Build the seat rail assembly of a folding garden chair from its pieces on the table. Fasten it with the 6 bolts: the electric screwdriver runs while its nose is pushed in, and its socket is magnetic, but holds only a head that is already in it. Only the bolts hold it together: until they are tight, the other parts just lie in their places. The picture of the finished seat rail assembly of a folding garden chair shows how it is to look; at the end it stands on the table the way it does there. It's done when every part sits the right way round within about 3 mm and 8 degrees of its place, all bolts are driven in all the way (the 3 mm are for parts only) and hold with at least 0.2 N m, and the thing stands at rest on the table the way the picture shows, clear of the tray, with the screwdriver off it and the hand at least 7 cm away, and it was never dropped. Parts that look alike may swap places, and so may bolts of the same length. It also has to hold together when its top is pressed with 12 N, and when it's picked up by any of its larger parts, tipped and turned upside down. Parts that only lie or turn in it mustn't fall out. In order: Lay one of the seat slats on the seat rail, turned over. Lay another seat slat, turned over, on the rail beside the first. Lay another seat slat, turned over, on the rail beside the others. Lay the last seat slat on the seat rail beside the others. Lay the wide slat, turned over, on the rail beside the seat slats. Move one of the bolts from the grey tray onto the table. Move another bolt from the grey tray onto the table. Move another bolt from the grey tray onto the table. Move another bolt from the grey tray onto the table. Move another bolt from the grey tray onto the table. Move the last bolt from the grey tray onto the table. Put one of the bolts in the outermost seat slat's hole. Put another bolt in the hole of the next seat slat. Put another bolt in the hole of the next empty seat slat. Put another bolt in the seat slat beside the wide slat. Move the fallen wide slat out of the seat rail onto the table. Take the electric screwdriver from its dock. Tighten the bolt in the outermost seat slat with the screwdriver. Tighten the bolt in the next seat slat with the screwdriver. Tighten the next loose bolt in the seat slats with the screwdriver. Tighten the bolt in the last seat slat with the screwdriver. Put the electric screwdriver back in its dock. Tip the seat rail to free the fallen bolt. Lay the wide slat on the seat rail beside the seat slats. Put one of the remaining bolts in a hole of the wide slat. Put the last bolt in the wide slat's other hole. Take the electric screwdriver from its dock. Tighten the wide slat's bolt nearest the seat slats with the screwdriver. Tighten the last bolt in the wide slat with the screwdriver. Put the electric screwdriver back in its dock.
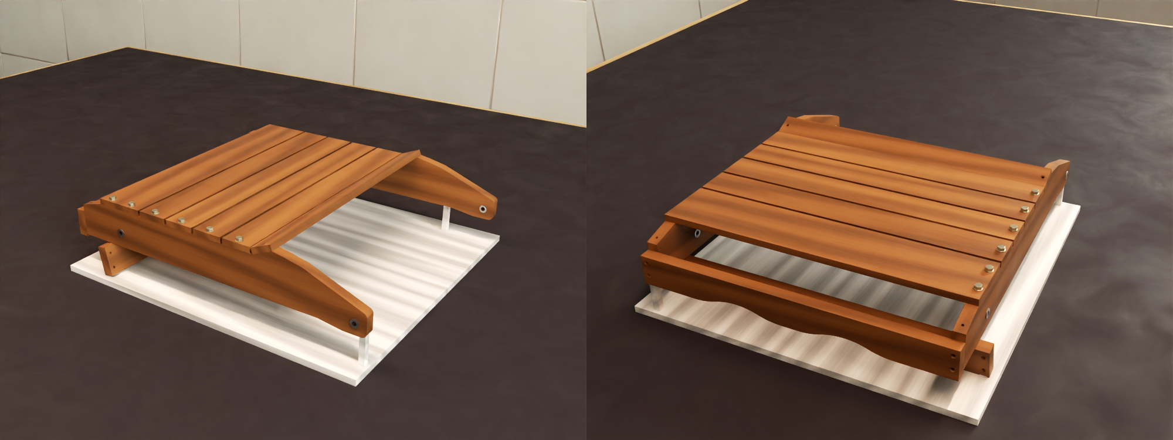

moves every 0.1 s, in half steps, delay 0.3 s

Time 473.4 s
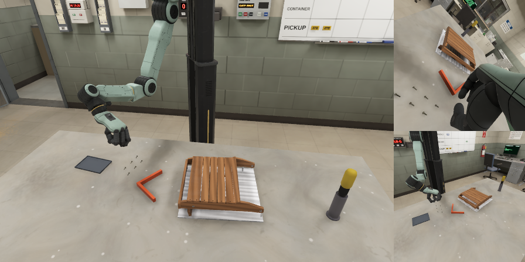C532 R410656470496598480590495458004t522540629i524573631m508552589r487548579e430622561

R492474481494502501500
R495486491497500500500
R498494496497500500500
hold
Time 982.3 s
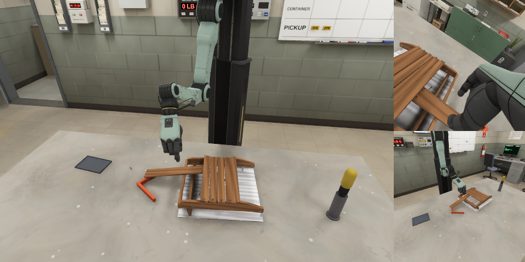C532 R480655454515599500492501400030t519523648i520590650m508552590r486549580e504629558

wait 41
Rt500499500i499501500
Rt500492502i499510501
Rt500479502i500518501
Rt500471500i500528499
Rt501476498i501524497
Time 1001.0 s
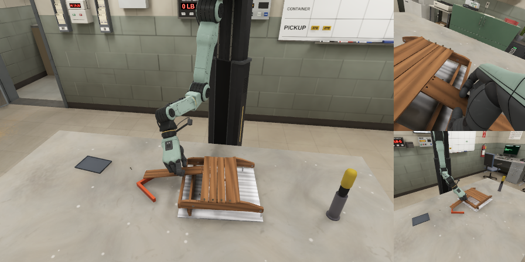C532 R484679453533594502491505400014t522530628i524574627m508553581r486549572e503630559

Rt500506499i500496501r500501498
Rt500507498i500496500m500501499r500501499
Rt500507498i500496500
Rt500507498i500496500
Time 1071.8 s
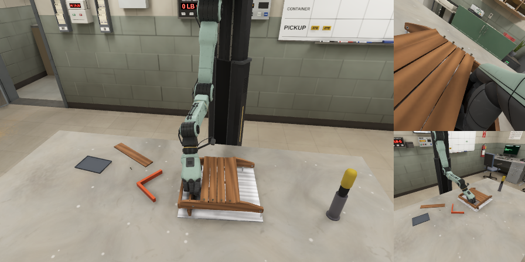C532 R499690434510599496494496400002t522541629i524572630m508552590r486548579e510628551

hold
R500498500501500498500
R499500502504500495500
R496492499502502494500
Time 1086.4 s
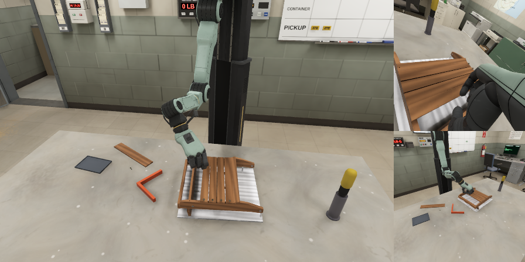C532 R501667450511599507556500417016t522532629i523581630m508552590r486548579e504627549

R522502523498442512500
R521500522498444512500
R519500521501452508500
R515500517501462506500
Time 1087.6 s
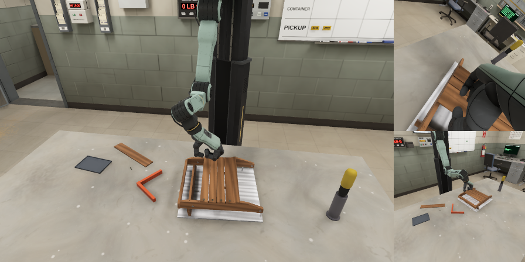C532 R510668460488599503599512493016t522532629i523581630m508552590r486548579e506622539

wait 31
R500502500
R500508500
R500514500
R501520498
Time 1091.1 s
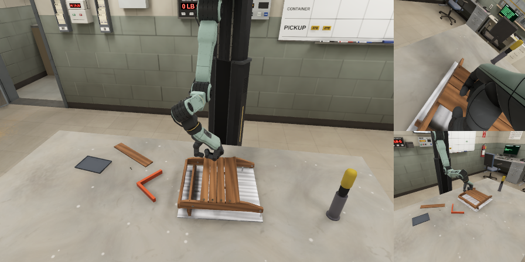C532 R510668460488599503599512493016t522532629i523581630m508552590r486548579e506622539

R503522500
R502516501
R500510500
R500508500
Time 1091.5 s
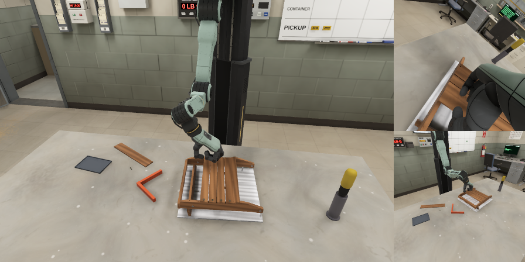C532 R510671460488599503599512493016t522532629i523581630m508552590r486548579e506622539

R500506500
hold
R499502502
hold
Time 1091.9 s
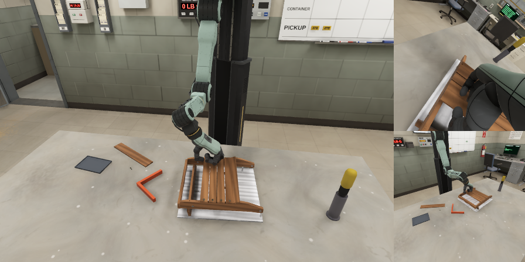C532 R510673460488599503599512493016t522532629i523581630m508552590r486548579e506622540

hold
hold
hold
hold
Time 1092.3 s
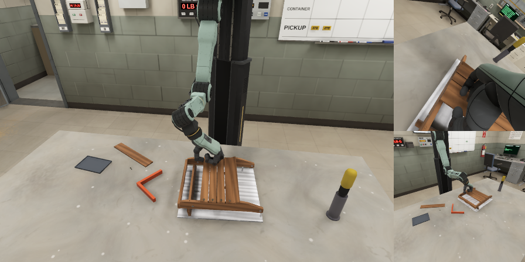C532 R510674460488599503599512493016t522532629i523581630m508552590r486548579e506622540

hold
hold
hold
hold
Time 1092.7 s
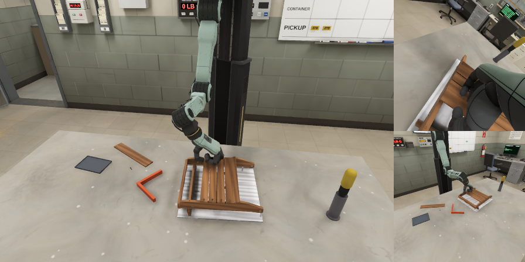C532 R510674460488599503599512493016t522532629i523581630m508552590r486548579e506622540

hold
hold
hold
hold
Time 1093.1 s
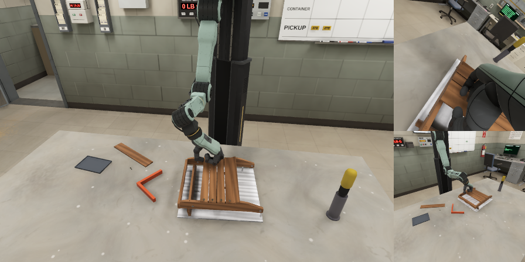C532 R510674460488599503599512493016t522532629i523581630m508552590r486548579e506622540

Ri500501501
hold
hold
hold
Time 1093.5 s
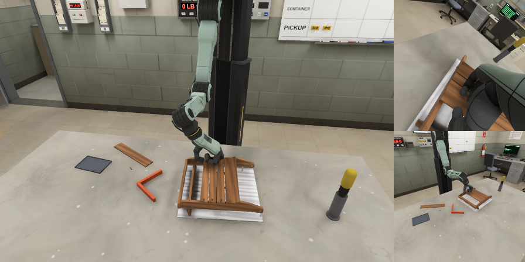C532 R510674460488599503599512493016t522532629i523581630m508552590r486548579e506622540

hold
hold
hold
hold
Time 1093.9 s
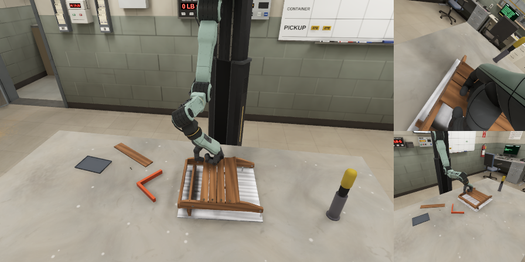C532 R510674460488599503599512493016t522532629i523581631m508552590r486548579e506622540

hold
Ri499499500
Ri500499500
hold
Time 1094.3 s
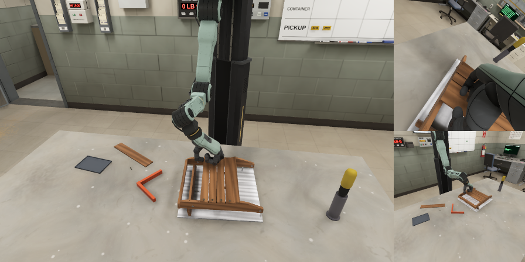C532 R510674460488599503599512493016t522532629i523581631m508552590r486548579e506622540

hold
hold
hold
Ri499501501
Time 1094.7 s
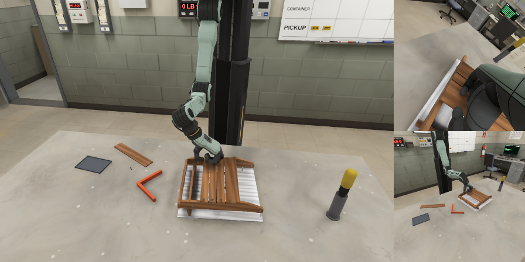C532 R510674460488599503599512493016t522532629i523581630m508552590r486548579e506622540

hold
hold
Ri500501500
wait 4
R497502500i500500501
hold
R496500499
R496502499499500502500
R497502500
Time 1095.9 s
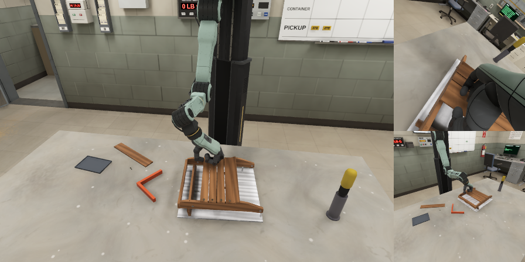C532 R510674460488599503599512493016t522532629i523581630m508552590r486548579e506622540

R496502502
hold
R497502500
R497502500
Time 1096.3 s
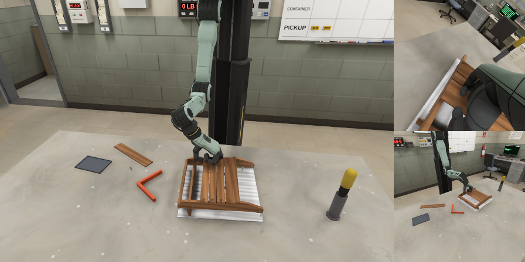C532 R509674460488599503599512493016t522532629i523581631m508552590r486548579e506623540

R494502501
hold
hold
R497502500
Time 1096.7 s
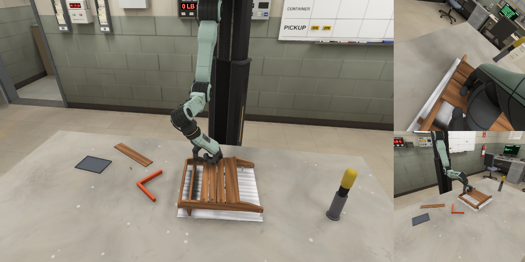C532 R509674460488599503599512493016t522532629i523581631m508552590r486548579e506623540

hold
hold
hold
hold
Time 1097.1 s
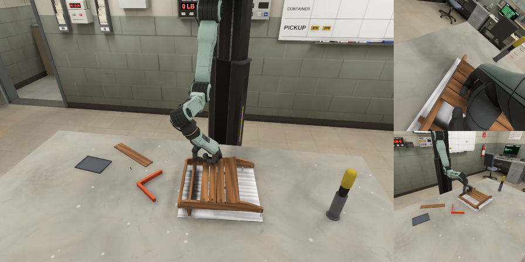C532 R508674460488599503599512493016t522532629i523581631m508552590r486548579e505622540

Ri499499500
hold
hold
hold
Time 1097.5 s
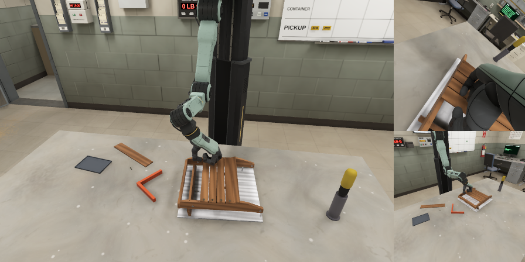C532 R508674460488599503599512493016t522532629i523581631m508552590r486548579e505622540

hold
Ri500501500
hold
hold
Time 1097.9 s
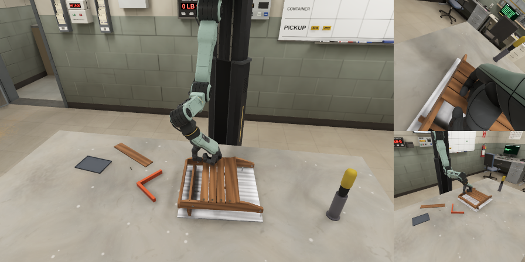C532 R508674460488599503599512493016t522532629i523581630m508552590r486548579e505622540

hold
hold
hold
hold
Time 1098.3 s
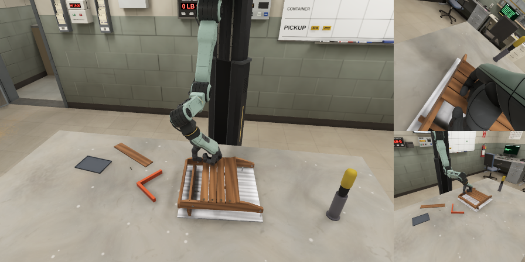C532 R508674460488599503599512493016t522532629i523581630m508552590r486548579e505622540

hold
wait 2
Ri500499501
hold
hold
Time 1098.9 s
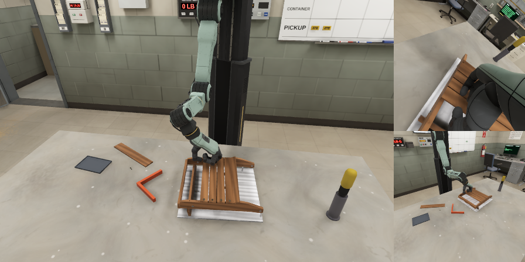C532 R508674460488599503599512493016t522532629i523581630m508552590r486548579e505622540

hold
hold
Ri500501500
hold
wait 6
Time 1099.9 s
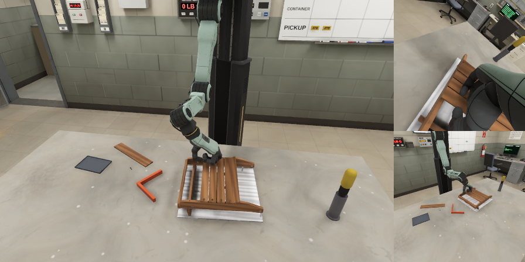C532 R508674460488599503599512493016t522532629i523581630m508552590r486548579e505622540

hold
Ri499500500
hold
hold
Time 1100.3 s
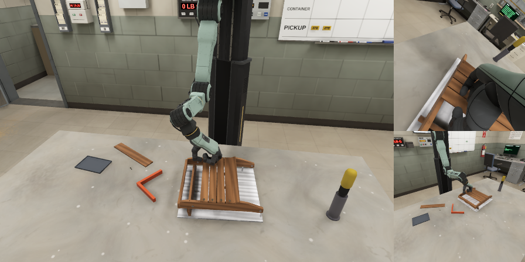C532 R508674460488599503599512493016t522532629i523581630m508552590r486548579e505622540

hold
hold
hold
hold
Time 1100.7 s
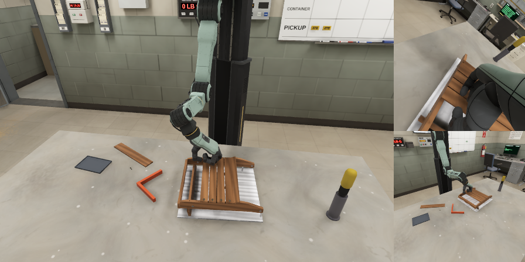C532 R508674460488599503599512493016t522532629i523581630m508552590r486548579e505622540

hold
hold
R501500498
R503496500
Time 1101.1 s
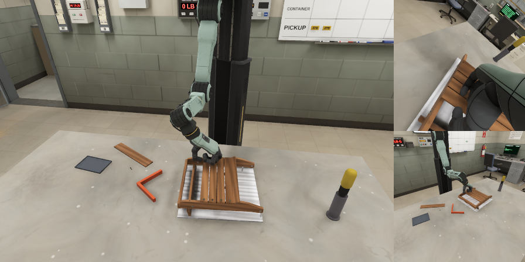C532 R508674460488599503599512493016t522532629i523581630m508552590r486548579e505622540

R503490500
R504482501
R507468501
R508460499
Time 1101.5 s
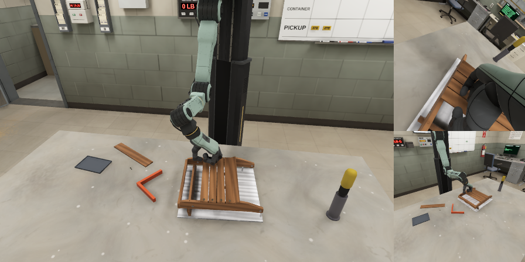C532 R508673460488599503599513493016t522532629i523581630m508552590r486548579e505622540

R507466498
R504478498
R503488500
hold
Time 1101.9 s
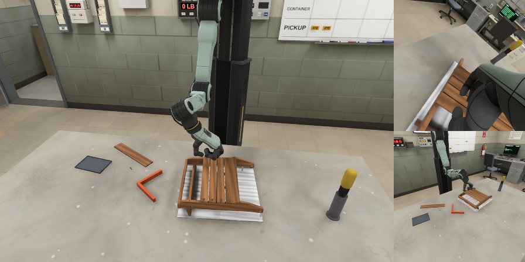C532 R509667460487599502599513493016t522532629i523581630m508552590r486548579e506622539

hold
hold
hold
hold
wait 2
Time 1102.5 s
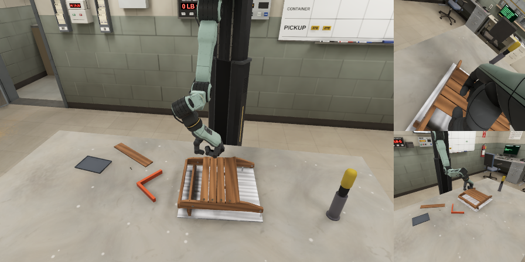C532 R510664460488599503599513493016t522532629i523581630m508552590r486548579e506622539

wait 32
Rt504502501i500501500
Rt527514503i502505499m500503509r500501504
Rt550535496i503509497m499512521r499504516
Rt553555481i505510496m498535537r497523536
Rt531565465i503507497m500538531r497540539
Rt508549468i502505498m501529517r498538527
Rt495526482i503505499m500515506
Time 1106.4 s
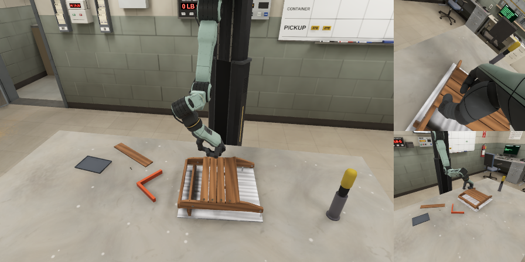C532 R510664460488599503599513493001t563554630i525588628m506559606r486550591e506622539

Rt493510495m499510502r500510503
Rt496503500
hold
R503498500
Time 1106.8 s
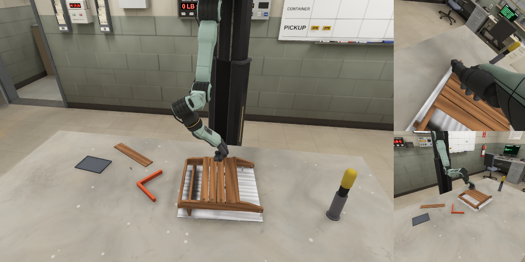C532 R510664460488599503599513493000t582612596i530596626m507596632r483591626e506622539

R514494496496500499500
R530488491492502501500
R554478487485504503500
R576470482478504505500
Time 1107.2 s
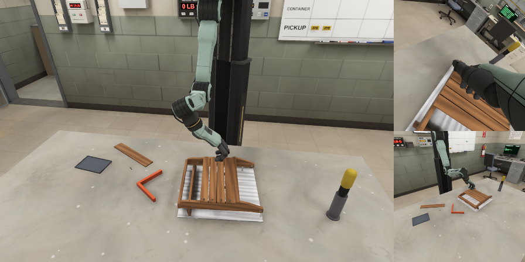C532 R511663460488599502599512493000t579614596i531597625m506601633r483594627e506622539

R587466477475504506500
R590466474475504506500
R588464476475504506500
R586464479473504504500
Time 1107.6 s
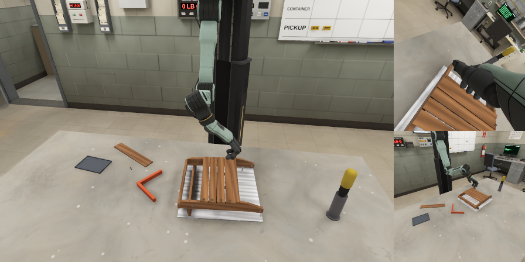C532 R524658455484598490598514488000t579614596i531597625m506601633r483594627e511624542

R587464477473502504500
R590466477473502504500
R590466477472504506500
R587466477472504506500
